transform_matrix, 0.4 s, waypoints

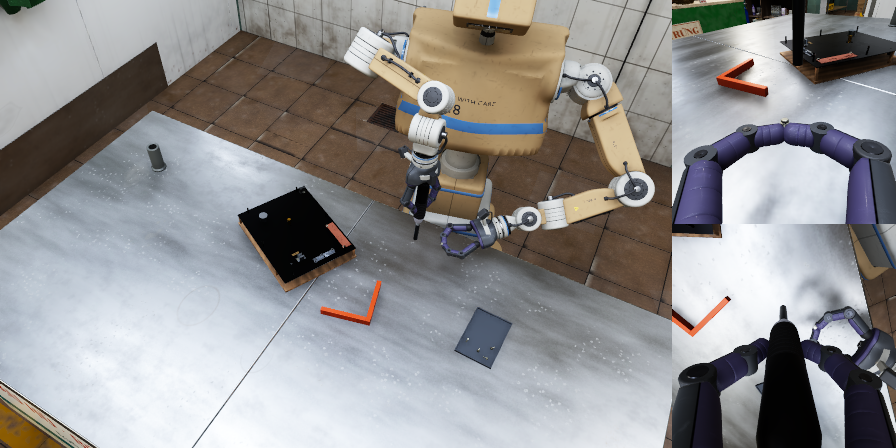R 422 -77 238, 1 4 -100, -73 68 2, 22, tips 0 -19 145, 0 20 146. L 406 -6 83, 43 -87 -26, -90 -45 0, 0, tips 0 7 130, 0 -6 131. Base. Camera 1410 -16 1270, -64 -18 -75, -27 96 0
right matrix: -0.681 -0.733 0.009 0.422 -0.732 0.680 0.043 -0.077 -0.037 0.023 -0.999 0.238; gripper: 0.022; thumb: 0.000 -0.019 0.145; index: 0.000 0.020 0.146
left matrix: 0.116 -0.895 0.430 0.406 -0.228 -0.445 -0.866 -0.006 0.967 0.002 -0.256 0.083; gripper: 0.000; thumb: 0.000 0.007 0.130; index: 0.000 -0.006 0.131
base: 0.000 0.000 0.000

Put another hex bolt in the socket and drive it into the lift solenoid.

right matrix: -0.659 -0.752 0.012 0.412 -0.751 0.658 0.045 -0.057 -0.042 0.021 -0.999 0.233; gripper: 0.007; thumb: 0.000 0.008 0.132; index: 0.000 -0.021 0.123
left matrix: 0.044 -0.842 0.538 0.404 -0.067 -0.540 -0.839 -0.042 0.997 0.001 -0.080 0.079; thumb: 0.000 0.003 0.127; index: 0.000 0.002 0.126
